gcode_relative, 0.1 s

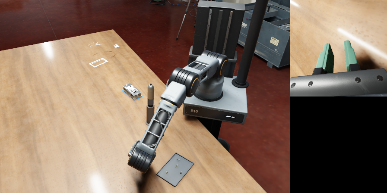R 486 -228 74, -77 -15 -62, 13 92 -38, 24. Base. Camera 1202 -32 934, -76 -20 -61, -25 97 0

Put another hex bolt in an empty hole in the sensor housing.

G91 G1 X9.4 Y22.8 Z0.8 A4.4 B2.3 C6.4 S24.0
